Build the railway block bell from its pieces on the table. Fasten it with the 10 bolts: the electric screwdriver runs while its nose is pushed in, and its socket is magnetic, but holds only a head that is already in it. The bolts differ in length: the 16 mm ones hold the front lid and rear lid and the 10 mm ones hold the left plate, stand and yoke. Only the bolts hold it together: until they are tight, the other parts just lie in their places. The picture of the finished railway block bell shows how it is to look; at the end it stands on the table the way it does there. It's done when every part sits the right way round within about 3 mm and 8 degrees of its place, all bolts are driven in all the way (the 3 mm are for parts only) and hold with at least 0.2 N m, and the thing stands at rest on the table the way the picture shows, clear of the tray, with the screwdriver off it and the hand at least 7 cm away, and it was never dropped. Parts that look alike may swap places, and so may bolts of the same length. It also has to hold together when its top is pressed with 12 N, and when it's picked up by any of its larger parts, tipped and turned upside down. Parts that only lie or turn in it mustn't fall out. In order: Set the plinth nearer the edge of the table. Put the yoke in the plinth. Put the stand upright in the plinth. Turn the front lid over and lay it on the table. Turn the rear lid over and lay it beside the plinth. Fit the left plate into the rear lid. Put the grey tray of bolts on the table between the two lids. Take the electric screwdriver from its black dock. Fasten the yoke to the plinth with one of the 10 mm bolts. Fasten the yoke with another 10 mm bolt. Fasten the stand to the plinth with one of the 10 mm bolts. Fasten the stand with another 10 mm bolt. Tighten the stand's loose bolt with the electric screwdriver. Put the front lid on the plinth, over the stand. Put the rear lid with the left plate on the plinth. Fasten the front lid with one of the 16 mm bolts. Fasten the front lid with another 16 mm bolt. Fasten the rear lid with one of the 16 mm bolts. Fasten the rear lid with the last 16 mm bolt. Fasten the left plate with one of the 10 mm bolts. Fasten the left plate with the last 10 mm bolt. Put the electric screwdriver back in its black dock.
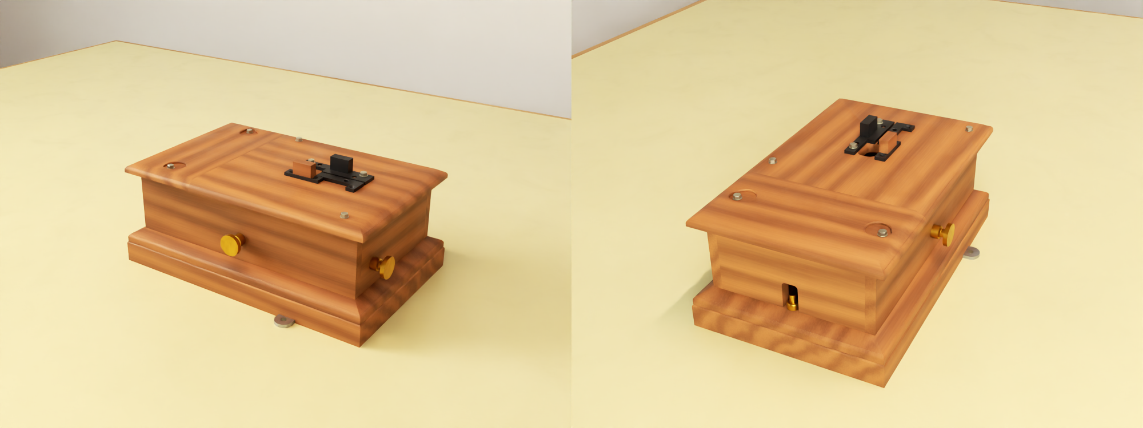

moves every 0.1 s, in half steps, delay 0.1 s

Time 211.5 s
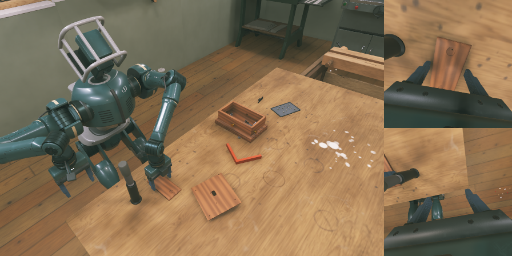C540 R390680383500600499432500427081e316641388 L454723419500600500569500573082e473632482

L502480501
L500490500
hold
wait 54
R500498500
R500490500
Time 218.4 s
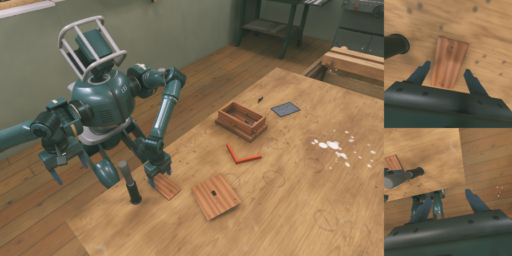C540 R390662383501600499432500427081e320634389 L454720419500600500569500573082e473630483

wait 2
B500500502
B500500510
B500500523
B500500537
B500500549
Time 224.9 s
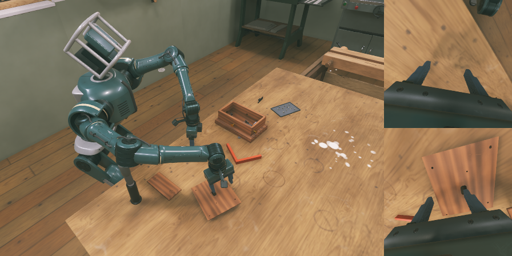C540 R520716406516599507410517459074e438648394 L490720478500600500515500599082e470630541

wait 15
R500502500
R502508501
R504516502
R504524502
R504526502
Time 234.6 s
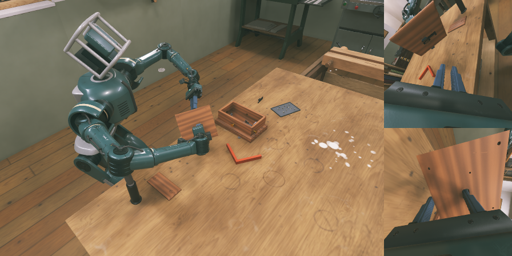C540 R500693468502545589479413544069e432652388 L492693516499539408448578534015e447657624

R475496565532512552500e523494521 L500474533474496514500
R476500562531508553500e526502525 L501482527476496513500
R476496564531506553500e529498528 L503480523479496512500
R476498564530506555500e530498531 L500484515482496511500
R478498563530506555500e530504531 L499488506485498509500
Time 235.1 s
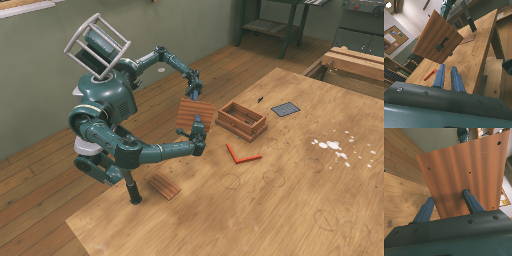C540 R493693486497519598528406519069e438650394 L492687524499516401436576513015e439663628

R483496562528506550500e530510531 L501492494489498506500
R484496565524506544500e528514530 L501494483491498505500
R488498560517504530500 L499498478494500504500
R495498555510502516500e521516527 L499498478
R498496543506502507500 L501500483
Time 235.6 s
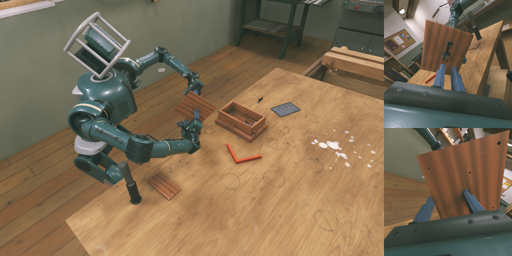C540 R488692504499495600566425496069e447654404 L492685521500506400432573504015e441665627

R498496530 L500500489
R500496515 L499498493
R500500504
hold
hold
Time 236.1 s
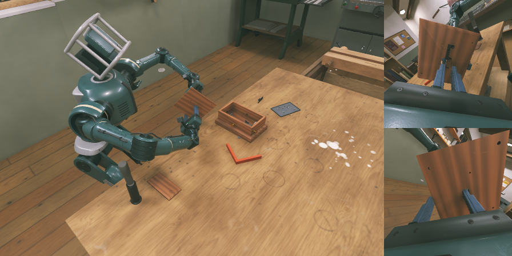C540 R488692509500493600568426495069e448655405 L493685519500506400432573504015e442665627

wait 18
L499502497
L499502488
L499504478
L499504469
L499504464
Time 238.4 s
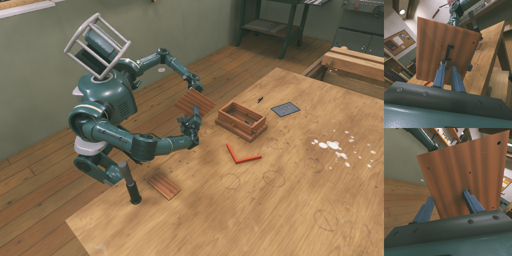C540 R488692509500493600567426495069e448655405 L492686516500506400432573505015e443666626

L500502471
L499502482
L501500494
Le503492499
hold
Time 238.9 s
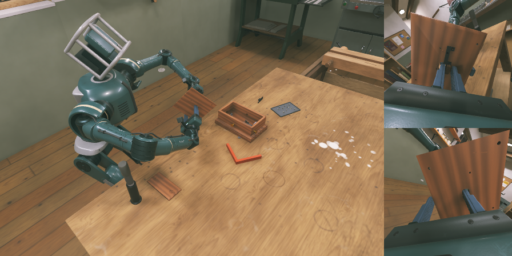C540 R488692509500493600567426495069e448655405 L492686511500506400432573505015e447666623

hold
hold
L500500500500500500485
hold
hold
hold
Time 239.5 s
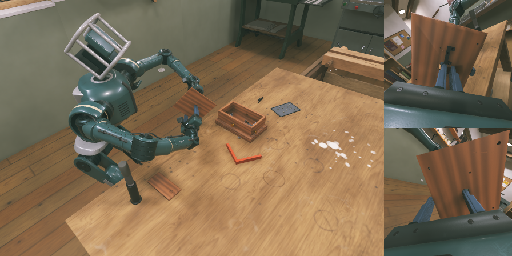C540 R488692509500493600567426495069e448655405 L492686511500506400432573505007e447666623

hold
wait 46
R500500500500500500514
R500500500500500500504
hold
hold
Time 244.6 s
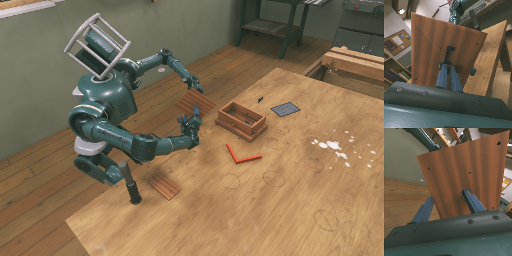C540 R488692509500493600567426495073e448655405 L492686511500506400432573505007e447666623

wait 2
R501500498
R500500489
R500500476
R497502457497498497500
R495502443494498489500
R490500440486496474500 L498500510
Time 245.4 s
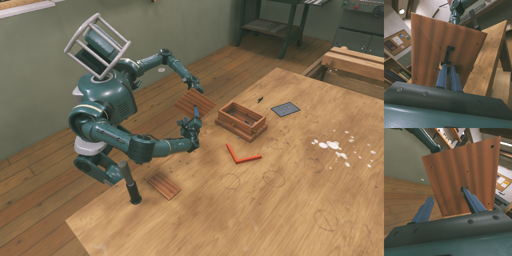C540 R488692501499495600565424497073e445653401 L492686511500506400432573505007e447666623

R481498445479494460500 L497500521
R480494447473492448500 L499498530501502492500
R481494445468492444500 L501498531506504483500
R480494443467490441500e454440475 L504498515510508467500
R477494444469490442500 L504502495513510453500
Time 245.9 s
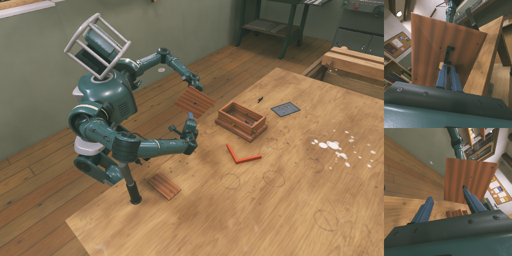C540 R484691488497518598530406518073e437643394 L492686517499509400439578508007e444665626

R480494443470486445500 L506502483515514443500
R481494441469480447500 L508502482518514440500
R478492442468474448500 L509502480519514438500
R476492441468470448500e454476479 L509502480516514439500
R478494442468470450500e451496471 L506502481516514439500
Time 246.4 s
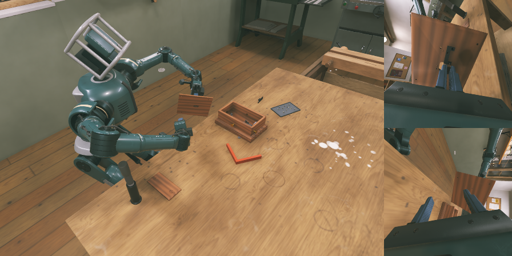C540 R478689472497545589477413544073e424631388 L494687513496527404488596527007e448662623

R481494441469470453500e451510467 L508502482516514439500
R481494441469466453500e454518470 L508502482517520442500
R480492438469464453500e457518474 L509504480517524442500
R480494438469460457500e463518479 L509506480518526445500
R480492438469456462500e472518483 L508504482518526445500
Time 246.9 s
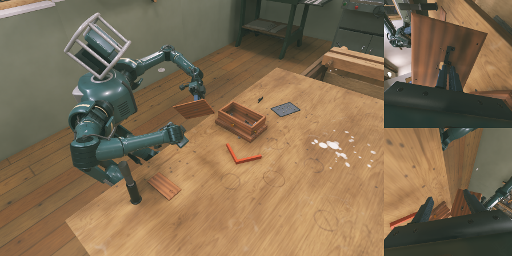C540 R473687456498570572430448549073e411633380 L497688508498543410544581538007e453658618

R478494437467454465500 L507504484518530447500
R478492437468452468500 L508502482518534447500
R480490438468450468500e478506490 L508502482518536451500
R481490436468450470500 L508504482518536451500
R479492435468448474500 L507504484518538451500
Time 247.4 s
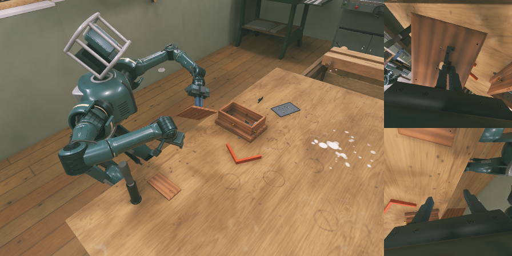C540 R468685439498588548403486521073e404636377 L499689503497559419586543528007e460654611

R479490435470446480500 L507504484517540453500
R479488435470444484500 L507504484519540454500
R479488435469442486500 L507506484518542455500e519480467
R479488440470444489500 L506510487517544457500
R482488443471446491500 L504516491518546460500
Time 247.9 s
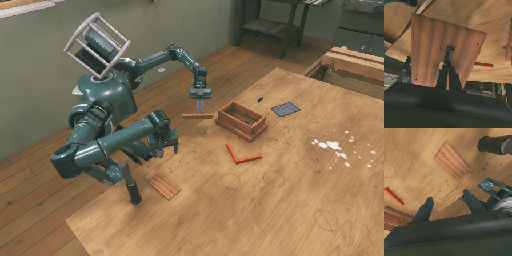C540 R462682421497598517405503468073e398637375 L501691498498574433600496492007e466649601

R486490450475454491500 L502520495517548462500
R490492460479464493500 L504522495518550464500
R493494473485474495500 L504522495518550464500
R495496482490484498500 L504520495518552464500
L502522496517554466500
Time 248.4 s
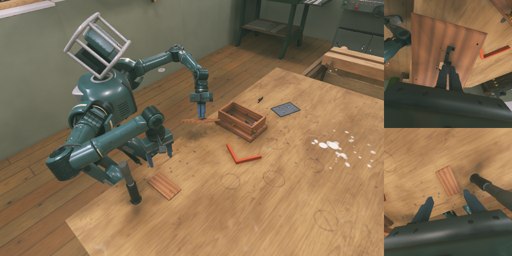C540 R459680411500600500419500441073e395638374 L502696497497584446582471451007e470649595

R499500497498498499500 L502522495518554471500
L502522495519554473500e512492464
L502520496518556475500
L503520497520558476500
L505520498519558478500
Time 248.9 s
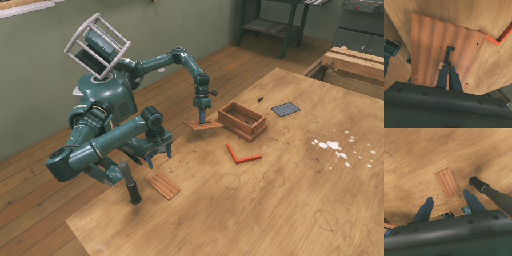C540 R459680411500600499420500440073e395639374 L502702496497593462538466414007e473648586

L503522497518560480500
L503522497517560481500
L502520495518560484500
L502520495519560487500e508496458
L502520496518562490500
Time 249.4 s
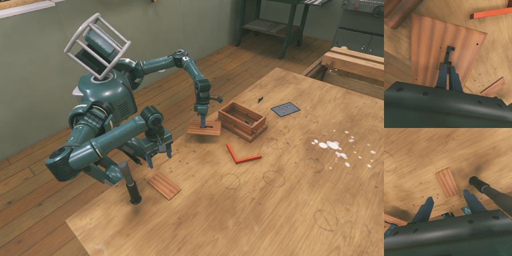C540 R459680411500600499420500440073e395639374 L503708495498598480481480404007e476649576

L503520497519562491500
L503520497519558493500
L504518495517552492500
L503526497511540494500
L503536499508526497500
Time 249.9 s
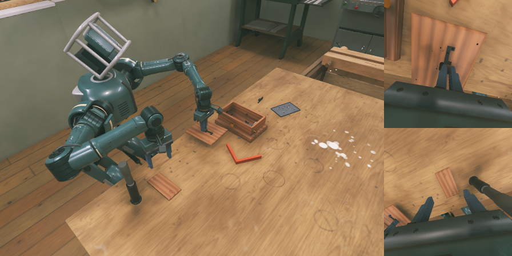C540 R459680411500600499420500440073e395638374 L504713494499600497435497424007e478650566

L502534501503512497500
L500524500501504498500
hold
L500504500
hold
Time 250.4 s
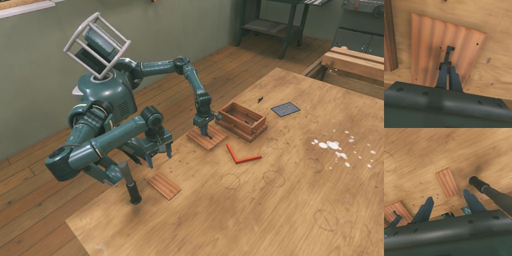C540 R459680411500600499420500440073e395638374 L505720494500600500428500430007e478653563

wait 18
L500504500
L502510501
L502516501
L500518500
L500514500
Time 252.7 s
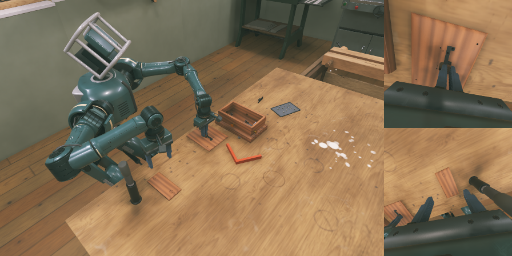C540 R459680411500600499420500440073e395638374 L505722494500600500428500430007e478654563

L500508500
hold
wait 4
L500504500500500500514
L500504500500500500508
hold
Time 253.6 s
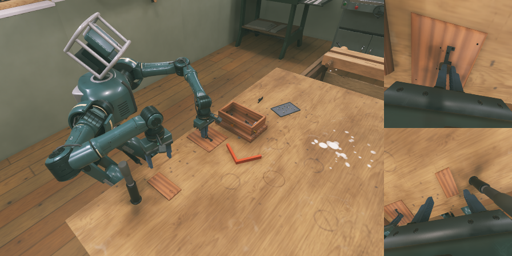C540 R459680411500600499420500440073e395638374 L505724494500600500428500430013e478655563

L500498500
hold
L500492500
L500484500
L500468500
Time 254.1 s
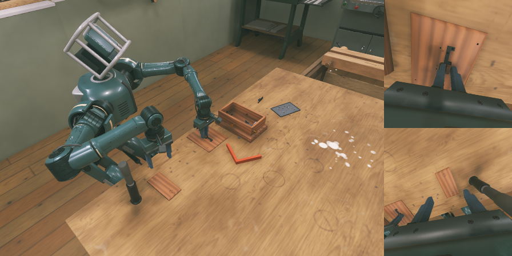C540 R459680411500600499420500440073e395638374 L505724494500600500428500430015e478655563

L500456500
L500438500
L500422500e495456502
L500420500
L500432500
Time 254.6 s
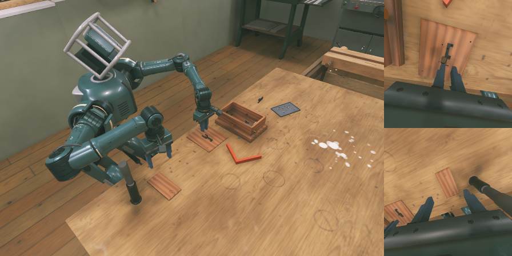C540 R459680411500600499420500440073e395638374 L505710494500600500428500430015e477648564

L500454500
L500470500
L500486500
L500496500
L500500500
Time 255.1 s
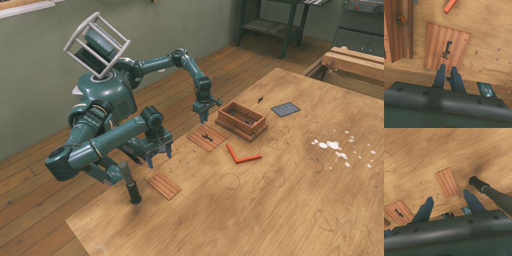C540 R459680411500600499420500440073e395638374 L505699494500600500428500430015e476642564

hold
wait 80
B501502500
B504505500
B507509500
B510514500
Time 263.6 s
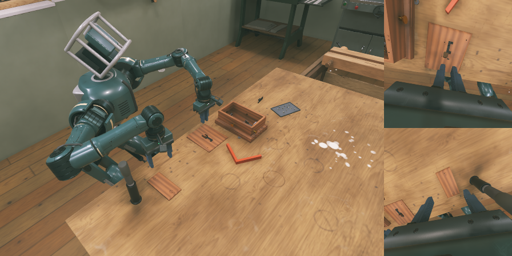C540 R460680412500600499420500440073e395638375 L506698495500600500428500430015e477642564

B512519500
B515522500
B518525500
B521529500
B522532500
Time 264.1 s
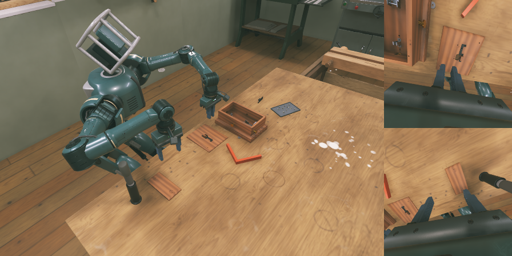C540 R471680423500600499420500440073e406638386 L517699506500600500428500430015e488642576

B524534500
B525536500
B526538500
B527539500
B527539500
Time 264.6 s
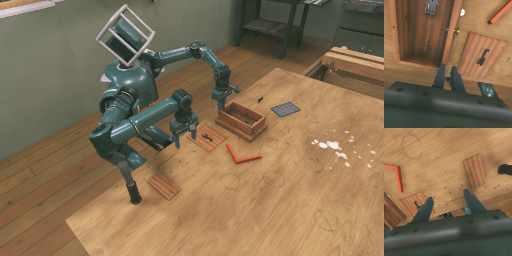C540 R485680438500600499420500440073e419638400 L531699521500600500428500430015e501642589

B527538500
B527538500
B526537500
B525536500
B524534500
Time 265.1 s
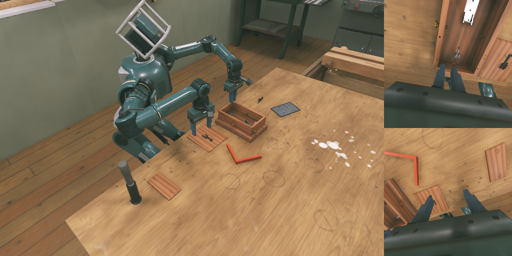C540 R502680456500600499420500440073e436638418 L548699539500600500428500430015e518642607

B522532500
R500500500 B520528500
B517525500
B515521500
B512518500
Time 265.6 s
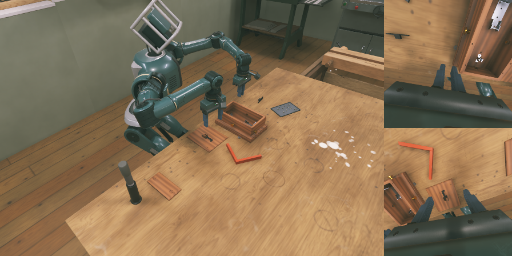C540 R515680470500600499420500440073e450638432 L561699553500600500428500430015e532642622

B509513500
B506509500
B503505500
B501502497
B500500487
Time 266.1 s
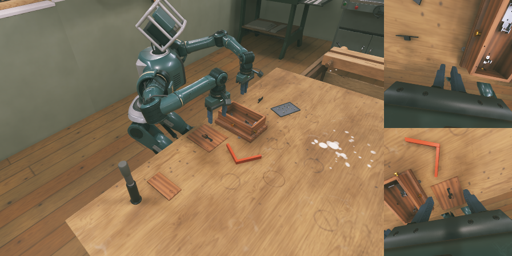C540 R519680475500600499420500440073e455638438 L565699557500600500428500430015e537642627

B500499473
B500500459
B500500447
B500500437
B500500430
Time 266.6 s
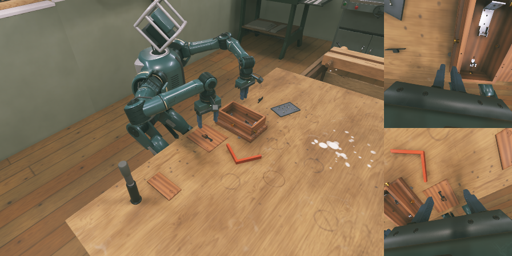C540 R506680465500600499413500451073e440638437 L562699541500600500420500440015e543642616

B500500425
B500500423
B500500423
B500501426
B500501432
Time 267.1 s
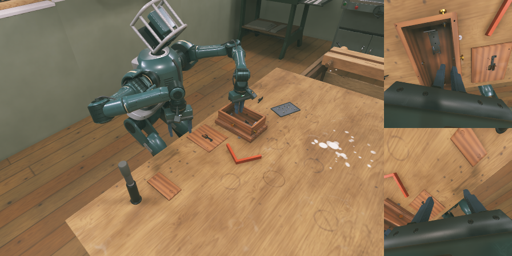C540 R471680450500600499402500480073e397638444 L548699505500600500405500467015e552642580

B500500440
B500499450
B500500462
B500500475
hold
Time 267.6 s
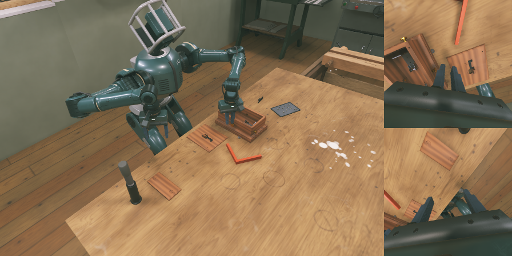C540 R451680446500600499400500496073e378638452 L536699489500600500401500483015e552642563

hold
hold
hold
hold
R500500500
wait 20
L504500506500496500500
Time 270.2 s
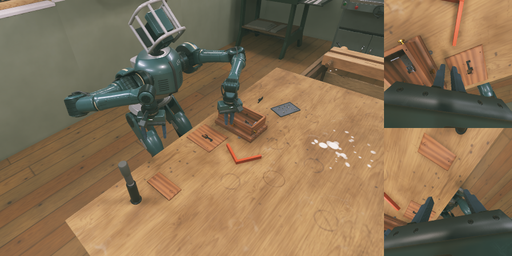C540 R450680446500600499400500497073e376638453 L535699488500600500401500484015e552642561

L510502516500490500503
L522502530500480500500
L531502543500470500497
L543502559500458500500
L552504574500448500497
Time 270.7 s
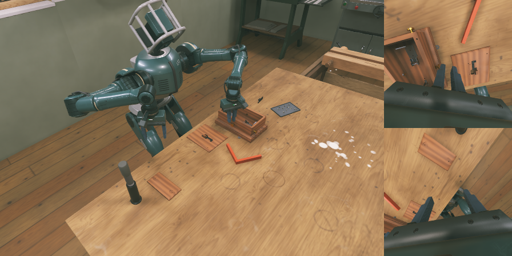C540 R450680446500600499400500497073e376638453 L542699497500600500407500463012e557642571

L560506582500442500500
L562506585500442500500
L562504585500442500500e521496591
L560504586500440500500
L560506586500440500503
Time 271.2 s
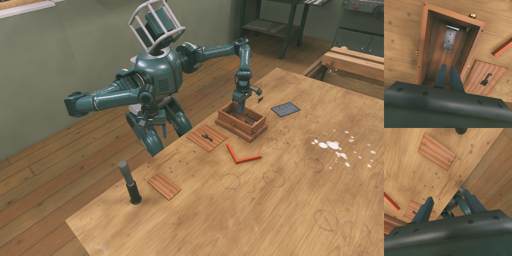C540 R450680446500600499400500497073e376638453 L556700517501600499435500424012e563642590

L560508586500442500500
L561506584500442500496
L559504584500440500500
L559506584500440500500e491508579
L560508586500442500500
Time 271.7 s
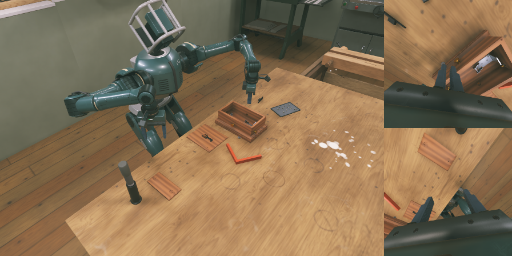C540 R450680446500600499400500497073e376638453 L572702540501600499485499401010e564645613

L561510584498442499500
L561516584498440499500
L560522582500440500500
L560526582500440500500
L558528581498442499500
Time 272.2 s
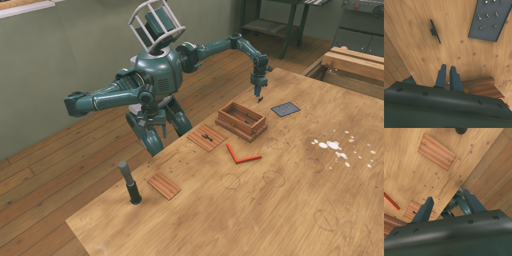C540 R450680446500600499400500497073e376638453 L588706562501600498538498408010e560650632

L556530580498444499500
L548528572500450500500
L541526560500458500500
L529530542500470500500
L520536524498482499500
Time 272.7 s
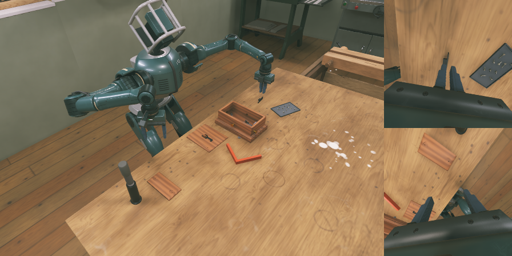C540 R450680446500600499400500497073e376638453 L601713581502600498575497434010e555655643

L509534513500492500500
L502524505500496500500
L500512500
hold
hold
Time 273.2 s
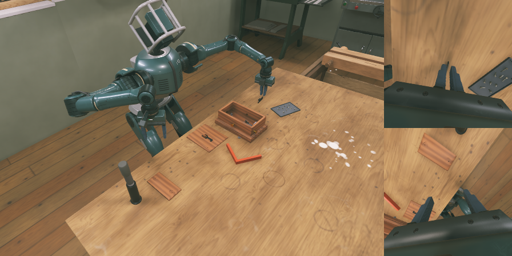C540 R450680446500600499400500497073e376638453 L602720583502600498579497439010e555656644

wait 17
L500506500
L500514500
L500524500
L498530499
L498526499
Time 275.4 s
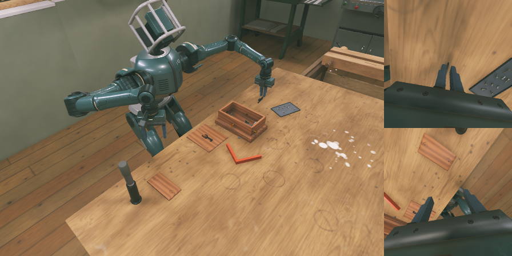C540 R450680446500600499400500497073e376638453 L602722583502600498579497439010e555657643

L500518500
hold
hold
L500500500500500500490
hold
